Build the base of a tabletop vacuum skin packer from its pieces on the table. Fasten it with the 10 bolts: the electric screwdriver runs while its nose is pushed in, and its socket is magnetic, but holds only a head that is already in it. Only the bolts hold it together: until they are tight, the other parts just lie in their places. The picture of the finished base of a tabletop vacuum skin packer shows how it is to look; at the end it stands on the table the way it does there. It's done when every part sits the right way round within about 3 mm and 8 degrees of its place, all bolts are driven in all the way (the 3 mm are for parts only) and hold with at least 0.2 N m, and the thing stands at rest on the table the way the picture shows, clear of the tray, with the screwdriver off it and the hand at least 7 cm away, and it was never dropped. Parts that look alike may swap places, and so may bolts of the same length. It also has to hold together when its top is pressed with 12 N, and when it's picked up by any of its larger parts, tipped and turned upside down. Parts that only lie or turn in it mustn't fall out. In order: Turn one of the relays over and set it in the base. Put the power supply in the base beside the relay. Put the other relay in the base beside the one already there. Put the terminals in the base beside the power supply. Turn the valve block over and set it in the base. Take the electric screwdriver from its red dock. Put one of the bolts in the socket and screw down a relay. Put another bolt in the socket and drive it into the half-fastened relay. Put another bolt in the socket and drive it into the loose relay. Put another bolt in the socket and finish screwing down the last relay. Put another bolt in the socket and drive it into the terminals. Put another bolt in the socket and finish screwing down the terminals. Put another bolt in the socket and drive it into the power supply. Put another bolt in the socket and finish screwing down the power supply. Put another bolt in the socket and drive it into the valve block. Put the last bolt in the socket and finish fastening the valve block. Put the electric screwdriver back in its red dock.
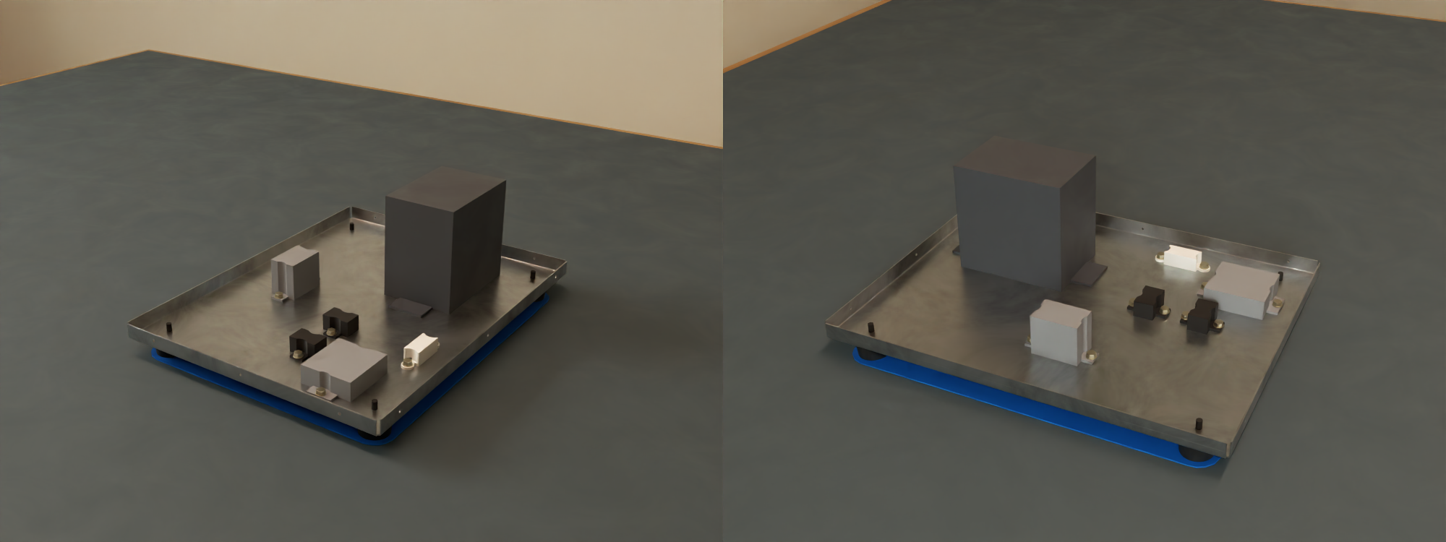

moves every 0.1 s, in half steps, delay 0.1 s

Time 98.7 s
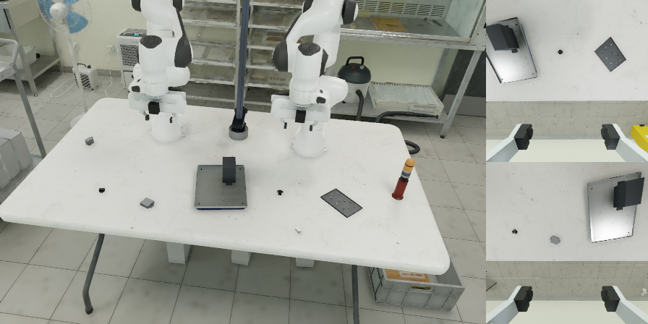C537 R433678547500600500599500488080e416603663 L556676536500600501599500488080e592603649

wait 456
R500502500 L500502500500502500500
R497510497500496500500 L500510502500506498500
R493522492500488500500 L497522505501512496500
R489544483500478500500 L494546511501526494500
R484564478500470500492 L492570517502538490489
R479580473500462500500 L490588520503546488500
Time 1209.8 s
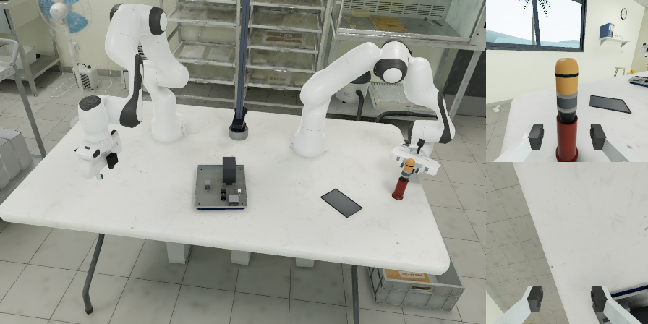C537 R384721523500600500533500595056e405613624 L684738566443492418418500557054e655641613

hold
hold
hold
hold
hold
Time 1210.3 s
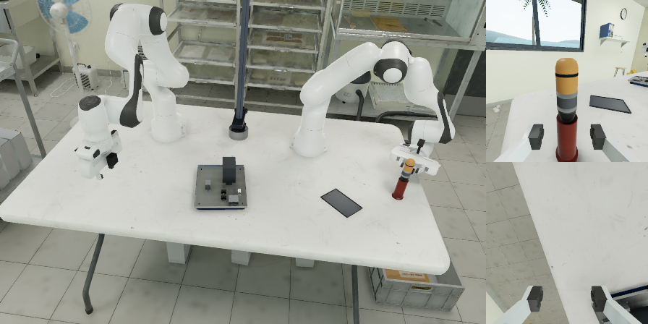C537 R384721523500600500533500595056e405613624 L684738566443492418418500558054e655641613

done
